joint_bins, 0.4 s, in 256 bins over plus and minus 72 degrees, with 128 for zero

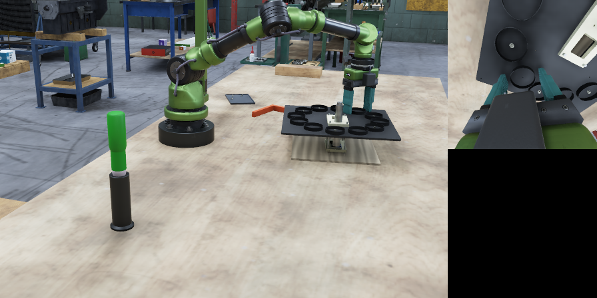R joints 13 58 62 74 -77 91 66, 489 175 98, 0 0 -100, -71 -71 0, 68. Camera 563 -1418 504, -28 90 -33, 95 30 1

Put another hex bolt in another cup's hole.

128 128 128 128 128 128 128 75
